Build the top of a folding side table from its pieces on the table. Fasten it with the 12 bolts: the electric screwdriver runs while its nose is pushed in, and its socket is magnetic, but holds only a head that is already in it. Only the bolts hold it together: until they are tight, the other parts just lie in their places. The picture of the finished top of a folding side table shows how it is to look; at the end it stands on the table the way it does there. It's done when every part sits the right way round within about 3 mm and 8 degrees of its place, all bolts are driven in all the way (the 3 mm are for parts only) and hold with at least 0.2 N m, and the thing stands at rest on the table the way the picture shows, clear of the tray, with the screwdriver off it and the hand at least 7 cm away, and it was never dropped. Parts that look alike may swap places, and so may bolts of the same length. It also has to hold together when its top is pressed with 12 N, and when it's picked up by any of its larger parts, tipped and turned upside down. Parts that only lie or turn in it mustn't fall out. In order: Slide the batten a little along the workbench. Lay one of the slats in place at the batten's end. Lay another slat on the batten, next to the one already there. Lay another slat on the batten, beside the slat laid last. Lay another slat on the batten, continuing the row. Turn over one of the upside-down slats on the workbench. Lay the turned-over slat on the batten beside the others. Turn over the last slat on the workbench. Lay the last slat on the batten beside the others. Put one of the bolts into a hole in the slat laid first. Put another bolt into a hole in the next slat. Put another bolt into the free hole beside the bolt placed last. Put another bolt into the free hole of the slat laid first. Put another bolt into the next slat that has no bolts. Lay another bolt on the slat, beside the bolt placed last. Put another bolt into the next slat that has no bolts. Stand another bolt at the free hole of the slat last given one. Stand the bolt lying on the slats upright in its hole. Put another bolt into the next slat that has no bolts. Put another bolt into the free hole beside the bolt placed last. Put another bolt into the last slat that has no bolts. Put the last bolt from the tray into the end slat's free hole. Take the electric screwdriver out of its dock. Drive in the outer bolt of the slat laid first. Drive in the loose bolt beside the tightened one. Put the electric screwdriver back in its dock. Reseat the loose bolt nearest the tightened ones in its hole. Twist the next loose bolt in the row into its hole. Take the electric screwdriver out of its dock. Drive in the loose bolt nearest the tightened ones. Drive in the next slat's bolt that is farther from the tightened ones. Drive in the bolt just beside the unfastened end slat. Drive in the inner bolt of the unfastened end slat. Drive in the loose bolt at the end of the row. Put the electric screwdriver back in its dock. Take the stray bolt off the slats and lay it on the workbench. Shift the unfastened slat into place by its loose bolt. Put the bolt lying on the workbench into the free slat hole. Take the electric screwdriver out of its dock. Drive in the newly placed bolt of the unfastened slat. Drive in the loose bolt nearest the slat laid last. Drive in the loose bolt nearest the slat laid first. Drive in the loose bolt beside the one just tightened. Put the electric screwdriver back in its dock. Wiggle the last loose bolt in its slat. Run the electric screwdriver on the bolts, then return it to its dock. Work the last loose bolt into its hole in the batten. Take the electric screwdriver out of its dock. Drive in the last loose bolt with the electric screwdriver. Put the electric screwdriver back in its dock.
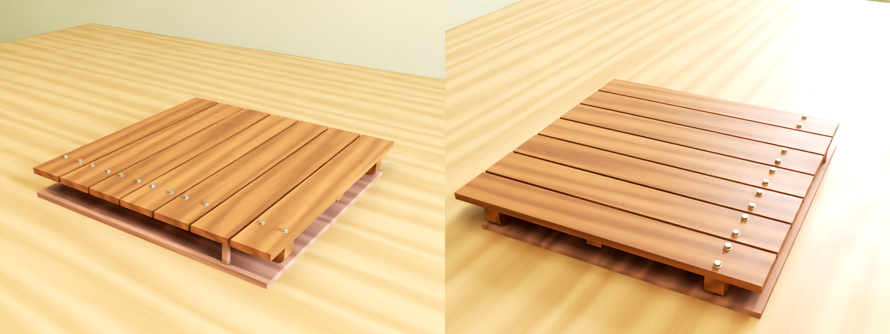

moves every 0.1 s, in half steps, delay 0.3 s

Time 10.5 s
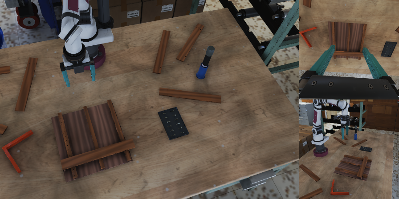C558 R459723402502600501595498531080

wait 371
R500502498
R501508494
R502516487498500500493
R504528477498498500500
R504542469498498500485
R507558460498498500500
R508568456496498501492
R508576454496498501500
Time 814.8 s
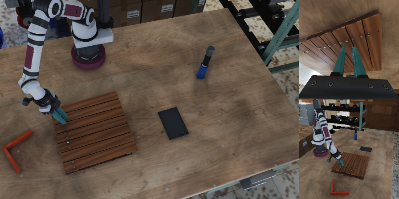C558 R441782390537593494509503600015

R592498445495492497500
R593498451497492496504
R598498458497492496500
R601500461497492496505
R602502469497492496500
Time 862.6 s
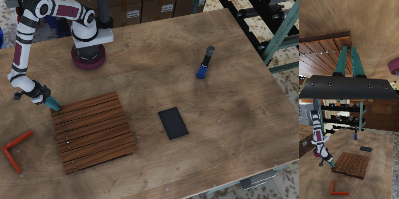C558 R426789413540591507491497599012

hold
hold
hold
hold
hold
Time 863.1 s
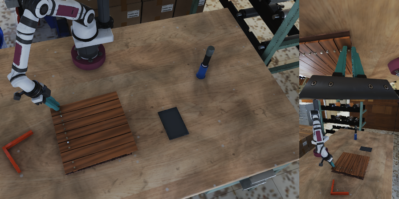C558 R426789413540591507491497599012

hold
hold
hold
hold
hold
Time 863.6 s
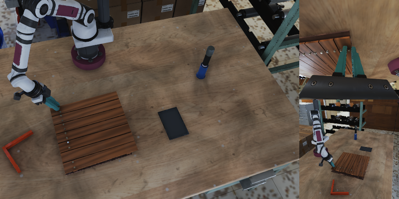C558 R426789413540591507491497599012

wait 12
R500498500
R500494500
R504488497
R509482494502504500500
R522478488506510497503
R539476481507516495500
R557478476511524492507
R576482470515530491500
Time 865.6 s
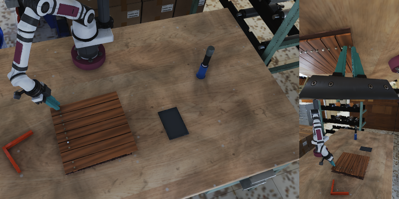C558 R428785412541591507494495600013

R590484468519534491506
R600486470522536488500
R605486473524538487505
R606486479526538487500
R607486485528536487505
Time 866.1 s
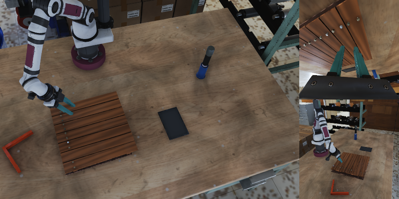C558 R449780404549587509520479596026

R610484490530536486500
R609484495530534488505
R608486499532534488500
R607486505534532488505
R608484511537532489500
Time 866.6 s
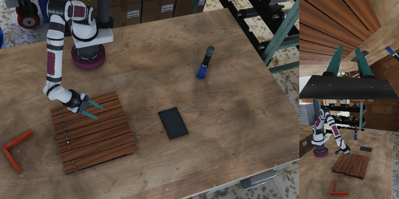C558 R479776401560579513546452575041

R606482515539530491505
R606482522539530493500
R605482528542528494505
R603482532544526494500
R600482537544526496504
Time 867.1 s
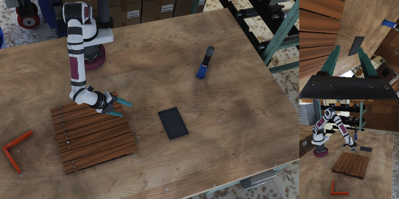C558 R507772405570569520559429538051

R597482543546526498500
R596482548546524498503
R592482550549522499500
R591484555549520501500
R590484561551520503500
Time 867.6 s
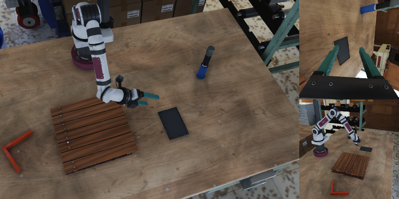C558 R534767416576558530563422491063

R587484566552518507500
R584484570552518509500
R578484573552516509504
R573486578555514510500
R571486579555514512500
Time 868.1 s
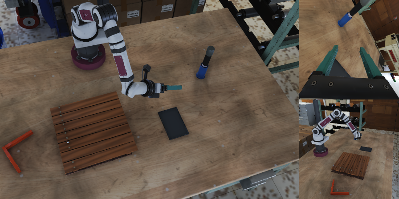C558 R558763433579546541562442447063

R569486579553512515497
R563490576547510514500
R558496571539508511500
R547500559528506509500
R536504544519502507500
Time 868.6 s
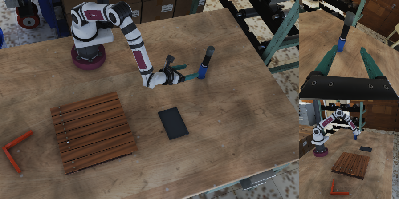C558 R576760455578535552559483421064

R528506530513502504500
R517506517
R510504508
hold
hold
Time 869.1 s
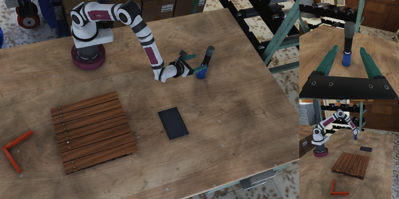C558 R585761467578530555558500418064

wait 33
R502502502500500500496
R509504506
R519508515500500500488
R531512525
R536516530
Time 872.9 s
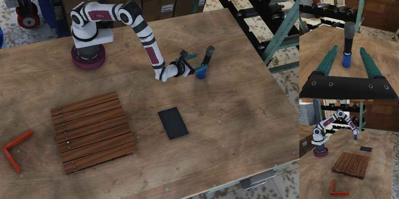C558 R586761467578530555558500418064

R536516530
R531512525
R526510520
R519508515500500500503
R514506510
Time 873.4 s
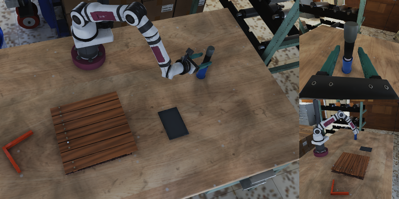C558 R595765474578530555558500418052

R509504506
hold
R500500500500500500495
R500500500500500500460
R500500500500500500460
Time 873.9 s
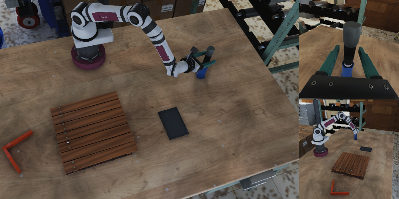C558 R599766477578530555558500418055

R500500500500500500460
R500500500500500500470
hold
hold
hold
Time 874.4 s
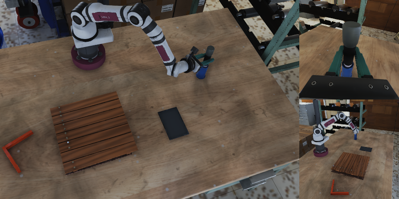C558 R599766477578530555558500418030

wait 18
R500498500
R500492500
R500484500
R500472500
R502460500
R502446500
R502438500
R500434500
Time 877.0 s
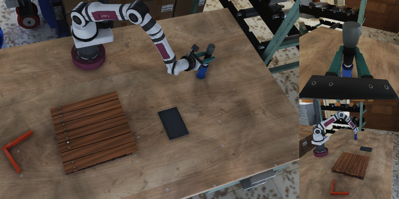C558 R599761477578531555558500418030

R500434498
R498436490500502500500
R498442480500504498500
R496452464500506498500
R492464445502510500500
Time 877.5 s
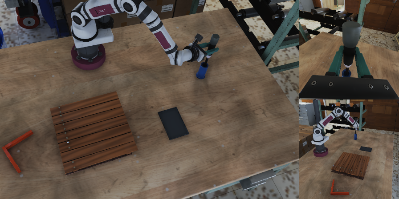C558 R599744476578531555557500418030

R486476425502514500500
R482486412500518500500
R476494403500520500500
R472498399500522500500
R467498396500522500500
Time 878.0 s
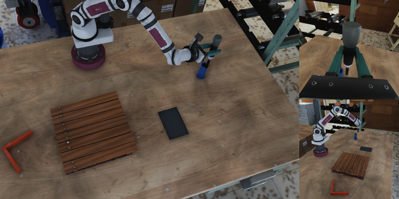C558 R596735460583530546548500412030

R463498397498522500500
R459500398498522500500
R456502400500522500500
R452502401500522500500
R448502404500522500500
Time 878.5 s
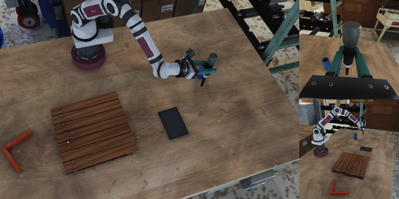C558 R587735432591531529530500405030

R442504407500522500500
R439504409500522500500
R435502412500522500500
R432502415500522500500
R430504417500520500500
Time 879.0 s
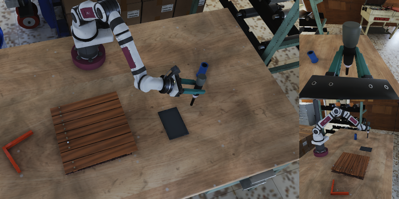C558 R573736406595530511511500401030

R429504419500520500500
R423504422498522500500
R419504425498522500500
R418506429500522500500
R417506432500522500500
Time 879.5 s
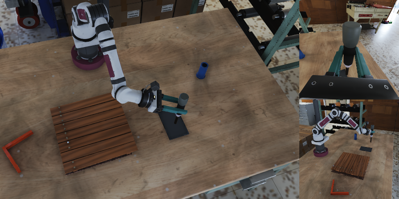C558 R553736383595530492492500400030

R413506434500522500500
R411506437500522500500
R408506441500522500500
R407506446500520500500
R404508450500520500500
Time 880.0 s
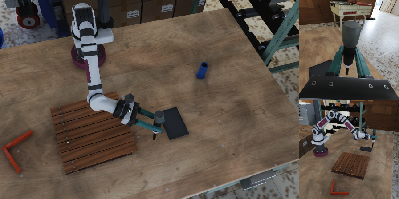C558 R530738365592530474473500404030

R400508453500522500500
R397510458500522502500
R398510462500522502500
R398510466500522500500
R397512470500522500500
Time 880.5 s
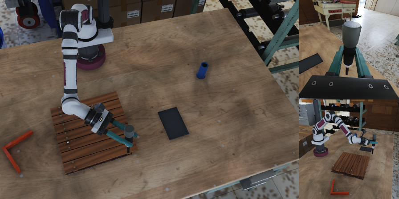C558 R504740351585530457455501411030

R394512475498520500500
R394510476498520500500
R399512482500520500500
R408516486500520500500
R423520490500516500500
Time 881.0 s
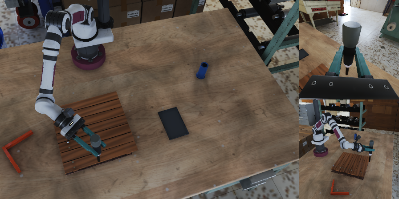C558 R476743343576530442439500421030

R440526493500512502500
R461530497500508502500
R480526500
R492520499500502500500
R496514501
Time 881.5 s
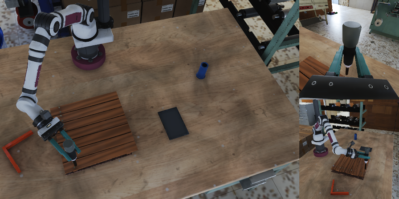C558 R457749340567530433429500429030

hold
hold
hold
hold
hold
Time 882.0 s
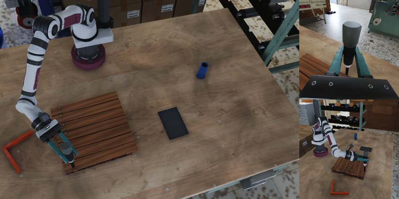C558 R456752340567530432429500430030

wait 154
R500500500
R500504500
R500508502
R498514502502500498500
R498518502
R498516502
R500512502
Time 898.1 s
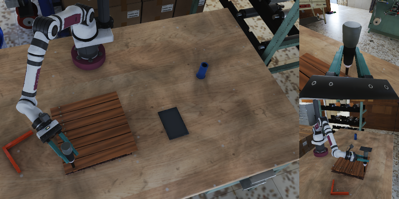C558 R456754341567530432429501430030

R500510500
R500508500
R500508500
R500508500
R500510500
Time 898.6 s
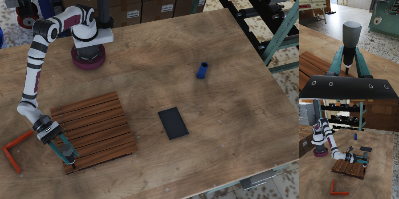C558 R455757341567530432429501430030

R500512500
hold
R502506502
R502506502
hold
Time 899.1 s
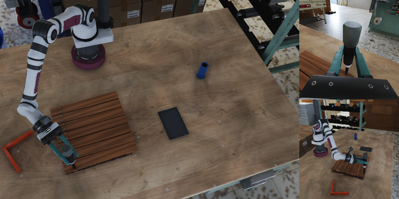C558 R455758341567530432429501430030

hold
hold
hold
hold
hold
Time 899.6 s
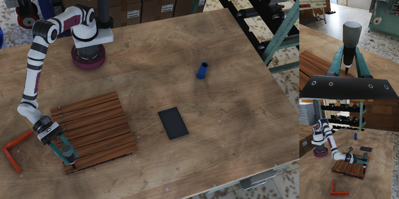C558 R455758341567530432429501430030

hold
hold
hold
R500508502
hold
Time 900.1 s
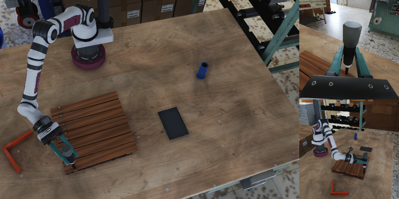C558 R455758341567530432429500430030

hold
hold
hold
hold
hold
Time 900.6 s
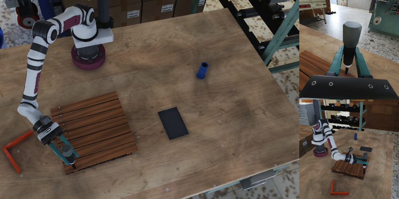C558 R455758341567530432429501430030

R502506500
hold
hold
R502508502
hold
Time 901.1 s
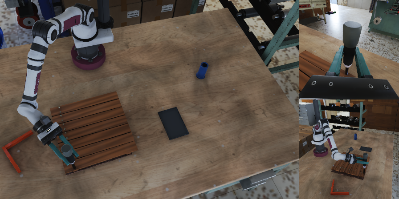C558 R455759341567530432429501430030

hold
R502506500502500500500
hold
hold
hold
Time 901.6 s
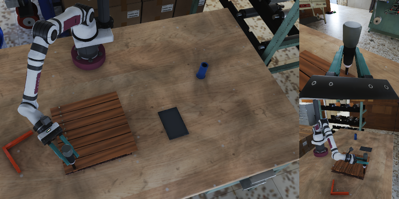C558 R455759341567530432429501430030

hold
hold
hold
hold
hold
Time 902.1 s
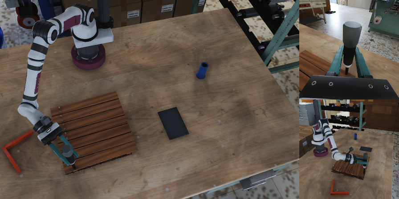C558 R455759341567530432429501430030

hold
R500508502
hold
hold
R502506500
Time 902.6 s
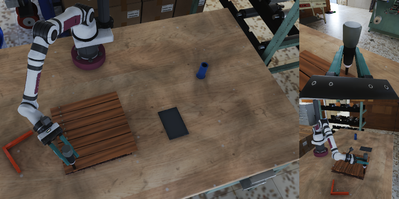C558 R455759341567530432429501430030

hold
hold
hold
hold
hold
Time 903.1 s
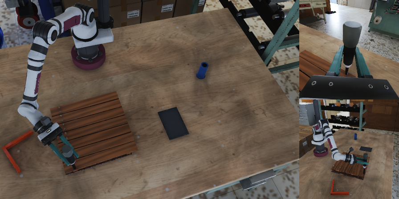C558 R455759341567530432429501430030

hold
hold
hold
hold
hold
hold
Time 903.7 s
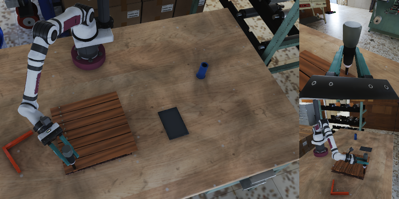C558 R455759341567530432429501430030

hold
hold
hold
hold
hold
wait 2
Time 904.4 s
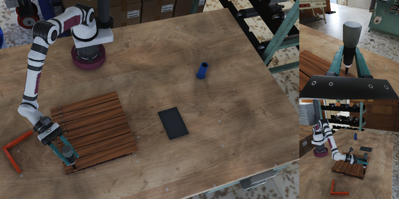C558 R455759341567530432429501430030

hold
hold
hold
hold
hold
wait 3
